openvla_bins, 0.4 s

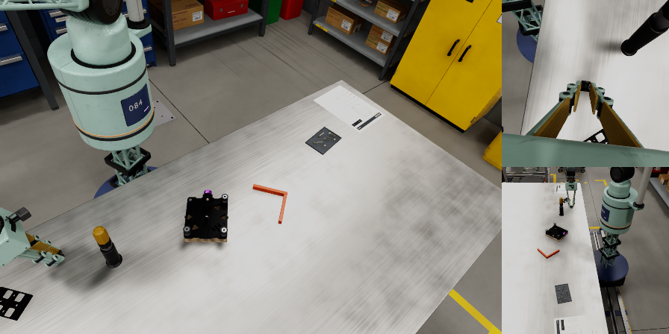R -595 265 992, 15 47 87, 63 63 -45, 23. Base. Camera 1011, 9 -64 -76

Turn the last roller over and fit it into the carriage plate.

129 113 110 128 128 128 14 128 128 128
